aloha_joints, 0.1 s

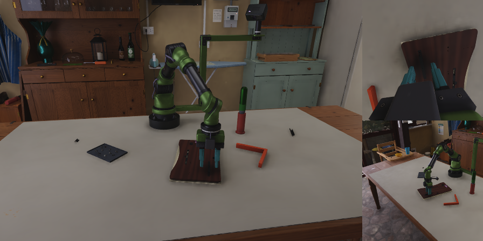R joints -7 48 10 76 -27 67 15, 508 121 42, 1 0 -100, -26 -97 0, 42. Camera 1257 -93 507, -92 14 -36, 15 99 0
[-0.128, 0.830, 0.171, 1.325, -0.470, 1.171, 0.270, 0.45]

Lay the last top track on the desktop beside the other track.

[-0.128, 0.808, 0.171, 1.316, -0.475, 1.209, 0.253, 0.53]
